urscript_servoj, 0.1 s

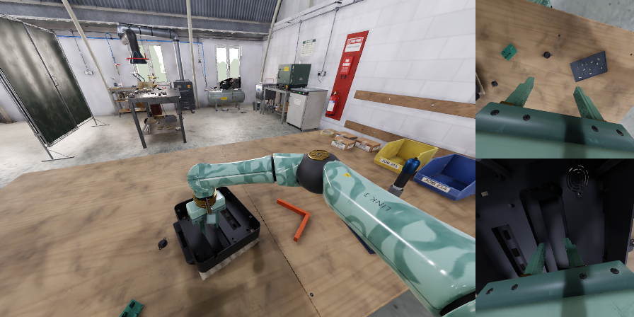R joints 103 14 -104 75 120 -92 74, 577 -57 32, -1 -1 -100, -25 97 0, 37. L joints 102 75 -65 120 156 -141 102, 419 360 224, 0 0 -100, 0 100 0, 78. Torso joints 204. Base. Head -19 30. Camera 212 -30 502, 82 -29 -50, -33 -94 0
servoj([1.8055, 0.2359, -1.8130, 1.3102, 2.0960, -1.6012, 1.2956]) # right
rq_move(169) # right
servoj([1.7817, 1.3171, -1.1324, 2.1001, 2.7300, -2.4668, 1.7788]) # left
rq_move(73) # left
set_torso([0.204])
set_base([0.000, 0.000, 0.0000])
set_head([-0.3381, 0.5197])

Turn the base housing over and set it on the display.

servoj([1.8014, 0.2289, -1.8136, 1.3053, 2.0924, -1.5959, 1.3007]) # right
rq_move(117) # right
servoj([1.7804, 1.3167, -1.1320, 2.0976, 2.7289, -2.4667, 1.7763]) # left
